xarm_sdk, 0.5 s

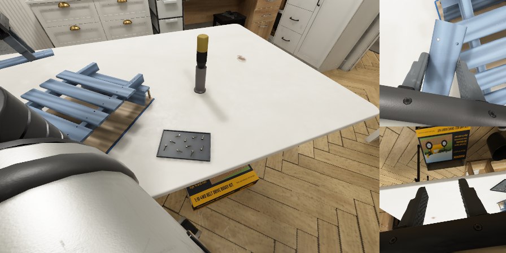R 413 -249 184, 19 46 -87, -92 38 0, 47. L 174 745 165, 25 -6 -97, -25 -97 0, 43. Base. Head 39 49. Camera 100 49 393, 51 41 -76, 63 -78 0
right.set_servo_cartesian([412.8, -248.6, 184.5, 179.9, 30.1, -112.6])
right.set_gripper_position(365)
left.set_servo_cartesian([174.3, 745.5, 164.9, -179.9, -15.1, -14.7])
left.set_gripper_position(333)
base.move(0.0, 0.0, 0.0)
head.move(39.0, 49.1)

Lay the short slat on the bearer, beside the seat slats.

right.set_servo_cartesian([397.8, -271.8, 184.2, 179.8, 30.0, -116.1])
left.set_servo_cartesian([219.2, 734.0, 164.5, -180.1, -14.5, -17.9])
left.set_gripper_position(232)
base.move(-0.1, 0.0, 10.5)
